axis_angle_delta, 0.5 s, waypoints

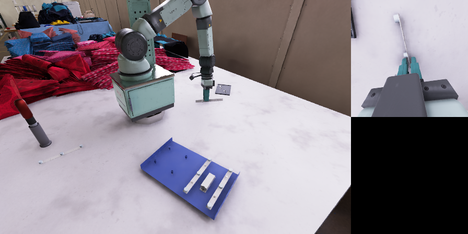R 89 358 22, 15 -8 -98, 86 -48 17, 12. Camera 772 -308 553, -69 44 -58, 56 83 -3

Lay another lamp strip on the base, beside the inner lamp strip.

position: 0.0 0.0 -0.4; gripper: 0.0
